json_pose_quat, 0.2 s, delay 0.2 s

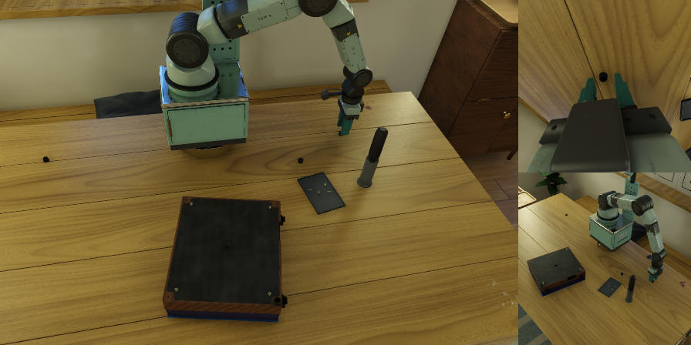R 47 480 36, 0 -1 -100, 100 -8 0, 36. Camera 1063 -76 973, -66 17 -73, 20 98 5
{"arm": {"position": [0.047, 0.480, 0.036], "rotation": [0.001, 0.735, 0.678, -0.002], "gripper": 0.036}}

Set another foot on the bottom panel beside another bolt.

{"arm": {"position": [0.047, 0.480, 0.032], "rotation": [0.000, 0.735, 0.678, -0.001]}}
